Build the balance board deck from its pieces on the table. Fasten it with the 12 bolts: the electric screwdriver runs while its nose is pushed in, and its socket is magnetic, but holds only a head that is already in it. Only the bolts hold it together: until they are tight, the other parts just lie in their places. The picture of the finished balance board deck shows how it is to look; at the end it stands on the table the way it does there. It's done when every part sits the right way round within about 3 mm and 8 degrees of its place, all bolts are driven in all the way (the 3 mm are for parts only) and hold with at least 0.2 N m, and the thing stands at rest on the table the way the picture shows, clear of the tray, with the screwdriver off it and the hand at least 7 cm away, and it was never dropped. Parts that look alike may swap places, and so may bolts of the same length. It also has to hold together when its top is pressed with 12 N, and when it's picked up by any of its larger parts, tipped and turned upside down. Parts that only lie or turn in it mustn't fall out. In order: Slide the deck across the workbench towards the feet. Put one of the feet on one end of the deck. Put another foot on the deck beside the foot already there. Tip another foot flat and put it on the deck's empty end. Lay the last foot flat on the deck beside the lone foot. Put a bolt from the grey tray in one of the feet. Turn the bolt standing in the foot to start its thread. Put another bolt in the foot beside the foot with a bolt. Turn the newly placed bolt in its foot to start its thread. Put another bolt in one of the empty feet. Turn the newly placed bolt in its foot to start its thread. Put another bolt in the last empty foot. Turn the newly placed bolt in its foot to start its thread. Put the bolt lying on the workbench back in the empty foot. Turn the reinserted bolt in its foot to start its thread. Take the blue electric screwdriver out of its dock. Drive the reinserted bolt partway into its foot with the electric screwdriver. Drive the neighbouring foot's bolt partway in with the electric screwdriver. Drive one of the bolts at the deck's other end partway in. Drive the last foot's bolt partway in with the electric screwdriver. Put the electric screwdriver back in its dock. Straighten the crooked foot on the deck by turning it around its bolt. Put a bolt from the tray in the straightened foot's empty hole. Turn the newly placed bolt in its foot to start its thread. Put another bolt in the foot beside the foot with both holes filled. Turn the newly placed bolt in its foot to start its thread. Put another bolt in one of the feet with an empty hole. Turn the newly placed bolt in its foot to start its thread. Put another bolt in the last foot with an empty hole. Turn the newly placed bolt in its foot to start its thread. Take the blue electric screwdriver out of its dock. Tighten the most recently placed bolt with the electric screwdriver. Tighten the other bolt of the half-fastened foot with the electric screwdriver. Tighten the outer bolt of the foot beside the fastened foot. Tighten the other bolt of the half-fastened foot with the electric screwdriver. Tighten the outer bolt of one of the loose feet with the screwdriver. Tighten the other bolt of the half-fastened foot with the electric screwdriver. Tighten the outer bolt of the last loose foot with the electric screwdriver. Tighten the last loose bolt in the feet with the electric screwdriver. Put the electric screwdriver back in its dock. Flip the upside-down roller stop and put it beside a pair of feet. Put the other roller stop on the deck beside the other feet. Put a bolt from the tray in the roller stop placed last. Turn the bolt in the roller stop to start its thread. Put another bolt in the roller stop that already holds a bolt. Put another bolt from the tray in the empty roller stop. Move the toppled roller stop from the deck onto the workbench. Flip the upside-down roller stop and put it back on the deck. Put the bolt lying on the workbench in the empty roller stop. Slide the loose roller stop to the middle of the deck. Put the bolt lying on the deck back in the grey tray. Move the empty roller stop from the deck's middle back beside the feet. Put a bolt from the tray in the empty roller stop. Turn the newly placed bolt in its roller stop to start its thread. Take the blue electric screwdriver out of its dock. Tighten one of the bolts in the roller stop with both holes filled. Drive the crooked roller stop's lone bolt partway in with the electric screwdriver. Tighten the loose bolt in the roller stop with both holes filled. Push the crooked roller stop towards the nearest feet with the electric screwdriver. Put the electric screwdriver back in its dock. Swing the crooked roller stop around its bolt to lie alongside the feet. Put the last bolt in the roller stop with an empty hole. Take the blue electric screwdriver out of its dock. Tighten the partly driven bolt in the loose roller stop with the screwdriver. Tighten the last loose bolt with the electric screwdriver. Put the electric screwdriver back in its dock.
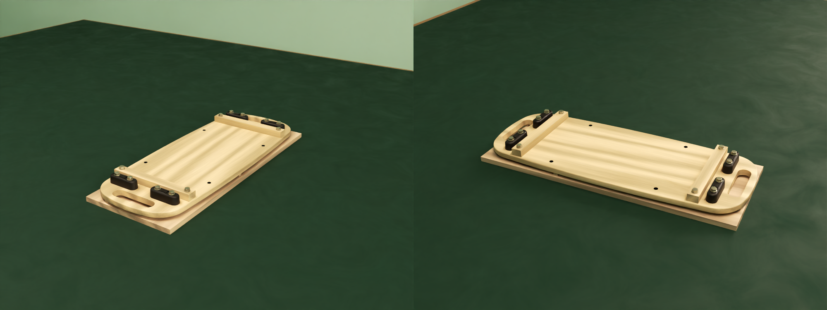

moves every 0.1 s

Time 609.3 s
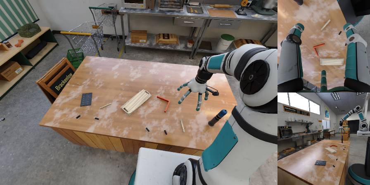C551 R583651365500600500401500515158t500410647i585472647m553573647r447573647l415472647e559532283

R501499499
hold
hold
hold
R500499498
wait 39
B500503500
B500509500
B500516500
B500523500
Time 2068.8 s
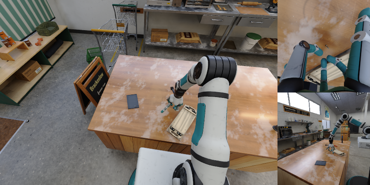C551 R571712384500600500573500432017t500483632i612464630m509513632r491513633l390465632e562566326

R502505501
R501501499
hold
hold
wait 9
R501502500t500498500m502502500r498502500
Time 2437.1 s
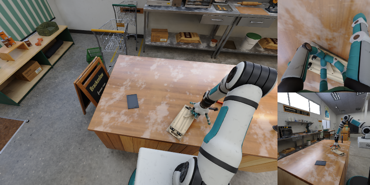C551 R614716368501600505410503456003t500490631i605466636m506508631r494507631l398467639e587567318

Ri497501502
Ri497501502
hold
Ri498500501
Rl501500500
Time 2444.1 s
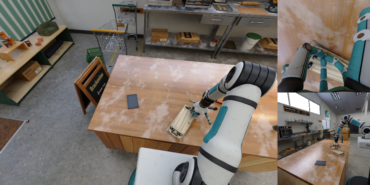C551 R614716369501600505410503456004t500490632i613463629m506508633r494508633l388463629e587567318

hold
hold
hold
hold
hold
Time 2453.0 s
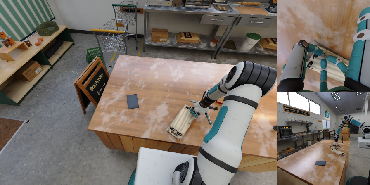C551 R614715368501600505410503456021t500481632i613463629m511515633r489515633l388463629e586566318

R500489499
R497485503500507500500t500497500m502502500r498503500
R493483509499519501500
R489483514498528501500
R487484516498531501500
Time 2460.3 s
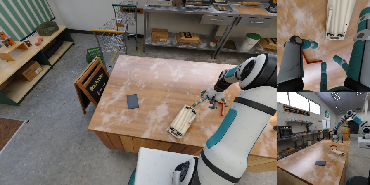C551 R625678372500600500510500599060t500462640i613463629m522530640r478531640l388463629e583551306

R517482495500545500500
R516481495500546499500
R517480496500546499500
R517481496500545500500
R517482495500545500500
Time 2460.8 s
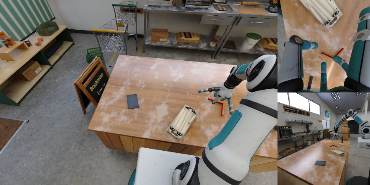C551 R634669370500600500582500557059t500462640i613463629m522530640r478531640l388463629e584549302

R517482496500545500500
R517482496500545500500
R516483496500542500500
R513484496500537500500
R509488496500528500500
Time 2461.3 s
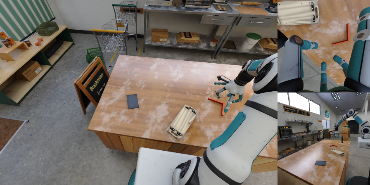C551 R643660369499600500598501482059t500462640i613463629m522530640r478531640l388463629e586549299

R505492497500518499500
R502495498500509499500
hold
R500499499
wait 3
Rt500496502i498501502m502503502r498503502l501501501
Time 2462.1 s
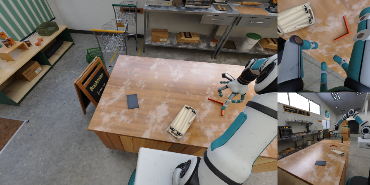C551 R644658368500600500594500465059t500462640i613463629m522530640r478531640l388463629e586548298

Rt500483508i491503507m509513507r491513507l508503507
Rt500465510i482506514m517524509r483524509l518506513
Rt500456505i477507515m524533506r476533506l523508515
Rt500468500i480506511m522530500r478530500l520507511
Ri487504506m515521497r485520497l512504506
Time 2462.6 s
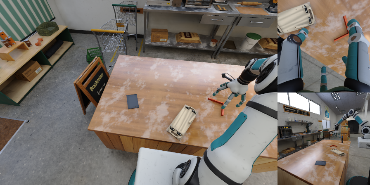C551 R644658368500600500594500465142t500418649i591470644m546563649r454563649l409470644e586548298

Rt500492498
Rr497504499
hold
hold
B500496500
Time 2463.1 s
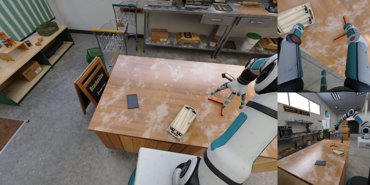C551 R644658368500600500594500465158t500410647i586472646m553573646r447573647l414472647e586548298

B500486500
B500474500
B501462500
B501451501
B501443501
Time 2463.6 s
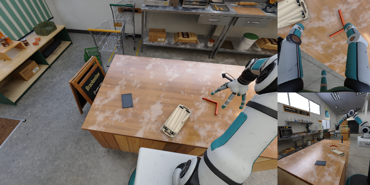C551 R645657368500600500594500465158t500410647i586472646m553573646r447573647l414472647e588548298

B501439500
B501436500
B500435501
B500438501
B501443500
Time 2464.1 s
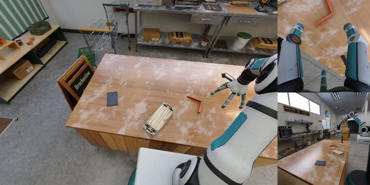C551 R644658368500600500594500465158t500410647i586472646m553573646r447573647l414472647e589548298

B501450500
B500460500
B500471500
B500483500
hold
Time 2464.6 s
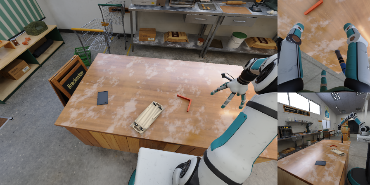C551 R643658368500600500594500465158t500410647i586472646m553573646r447573647l414472647e585548298

hold
hold
hold
hold
hold
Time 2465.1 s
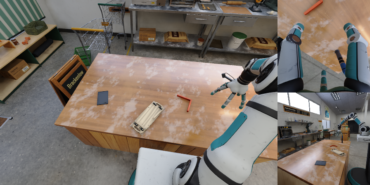C551 R644658368500600500594500465158t500410647i586472646m553573646r447573647l414472647e587548298

hold
hold
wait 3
R506499497500501500500t500503500i497501500m498498500r502498500l503501500
R524499491500505500500t500506500i493502500m496495500r504495500l506502500
R541499485500508500500t500509500i491503500m495492500r505493500l509503500
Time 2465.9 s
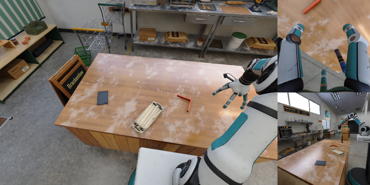C551 R649658367500600500593500462158t500413647i582473647m551570647r449570647l417473647e589549298

R548499482501510500500t500510500i490503500m494492500r506492500l509503500
R548500482500510500500t500509500i490503500m494491500r506492500l510503500
R547500482500510500500t500507500i490503500m494491500r506491500l510503500
R546499483500510499500t500505500i489504500m493491500r506491500l510503500
R545499484500509499500t500505500i489504500m493491500r506491500l511503500
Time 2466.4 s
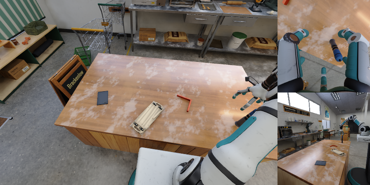C551 R674658358500600500584500446128t500426647i567478647m542557647r458558647l432478647e601558297

R544500485500509499500t500506500i489504500m493491500r507491500l511503500
R540500485500509499500t500507500i489504500m493491500r507491500l511504500
R533499487500507499500t500508500i489504500m493490500r507491500l511504500
R522499491501504500500t500509500i489504500m493490500r507491500l511504500
R511499495501503500500t500509500i489503500m493490500r507491500l511504500
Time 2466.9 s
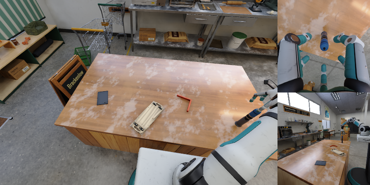C551 R694658351499600500576501435098t500437647i551484647m532544647r468545647l448483647e612569296

R503499497t500509500i490503500m494491500r507490500l511504500
R500498498t500509500i495501500m497496500r503496500l505502500
Rt500510500i496501500m498497500r503495500l505501500
Rt500510500
Rt500502499i496501499m497496499r503496499l505501499
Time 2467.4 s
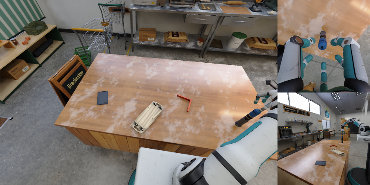C551 R695658351500600501575501434075t500452647i542486647m526536647r474536647l458486647e613570296

Rt500511497i483505495m489486495r510486495l517506495
Rt500520493i471509488m482475488r518476488l529510488
Rt500524492i470510486m481474486r519474486l530510486
Rt500495502i513496504m508511504r492511504l487496504
hold
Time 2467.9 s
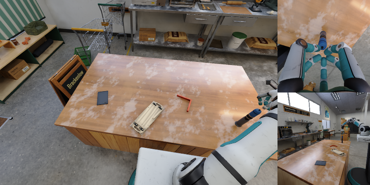C551 R695658351500600501575501434022t500473640i514495636m509512636r491512636l486496636e613570296

Rt500485506
hold
hold
hold
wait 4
R498500499t500502500i500501500m500499500r501499500l501500500
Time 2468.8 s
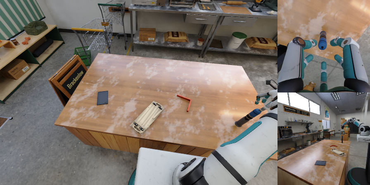C551 R695658351500600501575501434070t500457647i541487646m525535647r475535647l460487647e613570296

R498508499t500505500i496501500m497496500r503496500l504501500
R498520498499500499500
R498528498t500502500i498500500m499498500r501498500l502501500
R498531499500500500500t500510497i487504496m492489496r508488496l514505496
R498532499t500501500i499501500m500499500r500499500l501500500
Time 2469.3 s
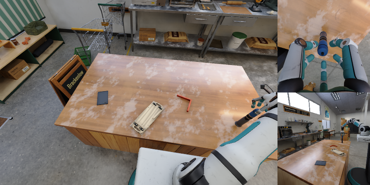C551 R695669350500600500575500434058t500463646i536488646m522530646r478530646l465489646e614573297

R498531499
R499528499
R500525499
R500518500t500499500r500501500
R499511500m500501500
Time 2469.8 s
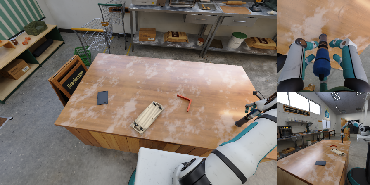C551 R695684350500600500575500434059t500463647i536488646m522530646r478530647l464488647e617580299

R499504500
hold
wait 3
Rt500501500m500499500r500499500l501500500
R498501499t500502500i498500500m499498500r501498500l502501500
R498504499t500509497i489503496m493491496r507490496l511504496
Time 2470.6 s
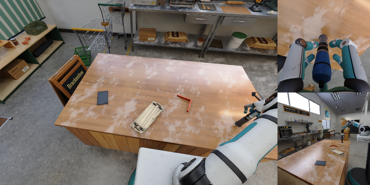C551 R695686350500600500575500434058t500463647i536488646m522530646r478530646l465488647e617581299

R499506499t500516494i479507492m487482491r513482491l521507491
R500506498t500499501i500500501m500501501r499501501l499500501
R500505498t500494502
R499506499t500490504i512496505m508511505r492511505l488496505
R499504500t500496501i506498502m504505502r496505502l494498502
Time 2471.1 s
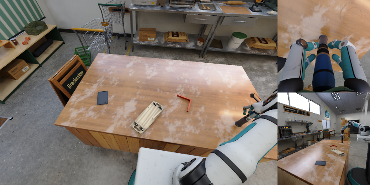C551 R695690350500600500575500434053t500465646i532489646m520528646r480528646l467489647e618583300

Ri502499500r499502500l498499500
R498500499
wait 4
Rt500501500m499499500l501500500
Rt500505500i497501500m497496500r502497500l504501500
Ri496502500m496495500r503496500l505502500
Rt500505500m496495500l505502500
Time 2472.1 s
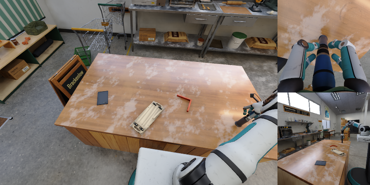C551 R695690350500600500575500434049t500468647i532490646m519526647r481527647l469490647e618583300

Rt500505500i496502500m496495500r503496500l505502500
Rt500505500i496501500m496495500r503496500l505502500
Rt500505500i496501500m496495500r503496500l505502500
Rt500505500i496501500m496495499r503496500l505502500
Rt500501500i496501500m496495499r503496500l505502500
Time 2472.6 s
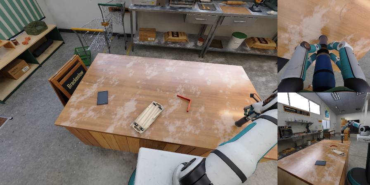C551 R695690350500600500575500434035t500474647i526492646m514519647r484522647l475492647e618583300

Rt500500499i496501500m497495499r503496500l500500499
Ri496501500m500499500r503496500
Ri496501500r500499500l500500499
Ri498501500
Rt500510496i488504494m491488493r508489493l513504494
Rt500521489i473509483m482475481r518475481l529509483
R499497499t500531480i462513468m475466466r525466467l540513469
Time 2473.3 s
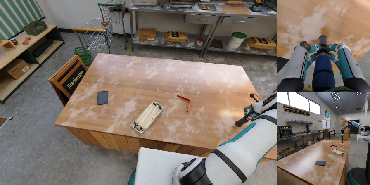C551 R695690350500600500575500434029t500475646i522493646m512517646r487518646l476492646e618583300

R499493499i462512468m475466466r525466467
R499487499r524467468
R499482499i462511469r523467468l538513470
R499474499
R499467499
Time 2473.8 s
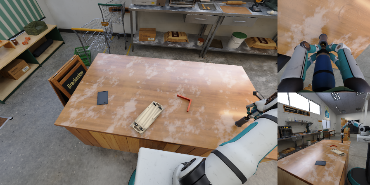C551 R695684350500600500575500434028t500475646i521494646m512516646r488518646l477492646e617579299

R500462499
R499463498
R499466499
R500470500
R499477500
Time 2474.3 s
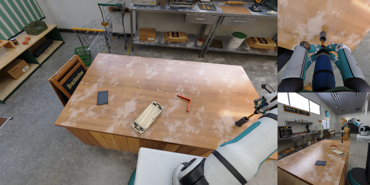C551 R695665350500600500575500434028t500475646i521494646m512516646r488518646l477492646e614572297

R499484499
R499491499
R499496499
Rr522466468l538514470
hold
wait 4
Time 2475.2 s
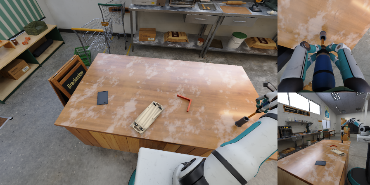C551 R695663350500600500575500434028t500475646i521493646m512516646r488518646l477492646e613571296

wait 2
Ri462510469
hold
R498497499
R484498501
R463498503
R451497503
R449497502500498500500
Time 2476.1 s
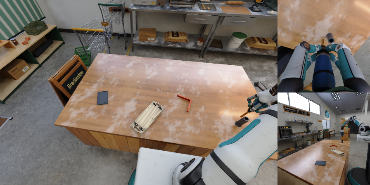C551 R680663351501600500575500434028t500475646i521493646m512516646r488518646l477493646e606561295

R452499501500497500500
R454501501501497500500
R455502501501496500500
R455502500500495501500r521466469
R454502499500495501500
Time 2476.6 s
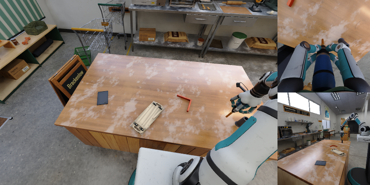C551 R656665352501600501580500440028t500475646i521493646m512516646r488518646l477493646e593549293

R454503499500496500500
R455502499500496500500
R455501499500496500500
R455501499500495501500
R455502499500495501500
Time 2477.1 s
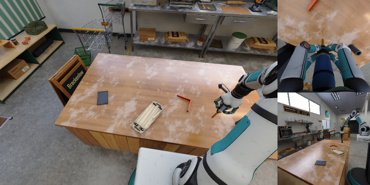C551 R631667352501600501585500447028t500475646i521493645m512517646r488518646l477493646e581541290

R455502499500496500500
R455502499501496500500
R454502500501496500500
R454501500500495501500m477466467
R455500500500495501500
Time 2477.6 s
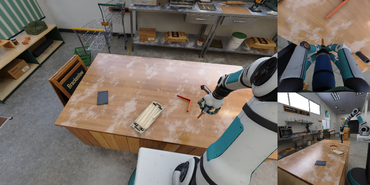C551 R607669352501600501589500454028t500475646i521493645m512516646r488518646l477493646e570536288

R456501499500496500500
R456501499500496500500
R456501499500495501500
R456501499501495501500r520465469
R456502499501496500500
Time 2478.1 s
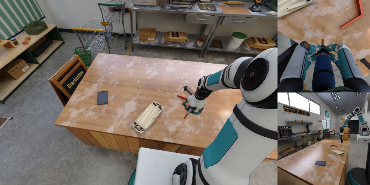C551 R583671352502600502592499462028t500475646i521493646m512516646r488517646l477493646e561534285

R456503500500496500500
R455503500500496501500
R455502500500496501500
R455502499500495501500
R455502499501495501500
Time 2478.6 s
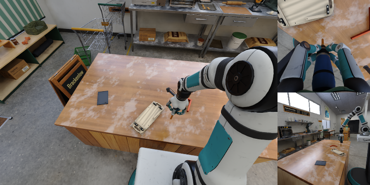C551 R558673353502600502595499470028t500475646i521493646m512516646r488517646l477493646e553533285

R456502499501496501500
R457502500500496500500
R458503500500496500500
R457502500500495501500
R456502499500495501500
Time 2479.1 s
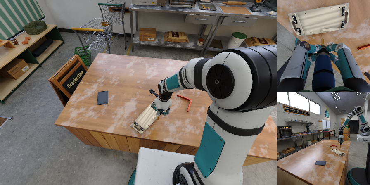C551 R534675353502600502597498478028t500475646i521493645m511516646r488517646l477493646e545534287

R457502498501496501500
R457502498501496501500r519465469
R457501498500496501500
R457502499500495500500
R458502500500495500500m478466467
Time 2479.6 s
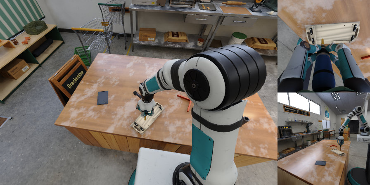C551 R510678352503600503599498486028t500475646i521493645m511516646r488517646l477492646e536536290

R458503499500496501500i462510468
R465504499500497501500
R475506499500497501500
R487504499
R496501499
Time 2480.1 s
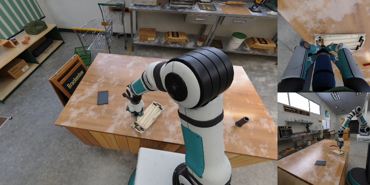C551 R496681352502600503600498491028t500475646i521493645m511516646r488517646l477492646e528540294

hold
R501498499
hold
hold
Rl538515470
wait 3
Rm479466467
hold
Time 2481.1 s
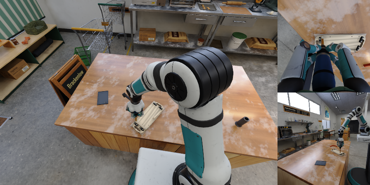C551 R496681352502600503600499491028t500475646i521493645m511516646r488517646l477493646e528540294

Ri461510468r519465470
Rl538514470
hold
R500498500
R499500501
R498501502501500499500
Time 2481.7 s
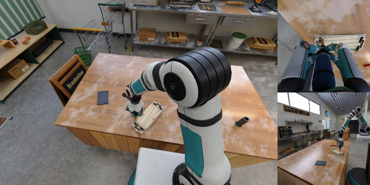C551 R495681353502600503600498491028t500475646i521493645m512516646r488517646l477493646e528540294

R497502502
R498502500
R500501499
R501500499
R500500499r518465470
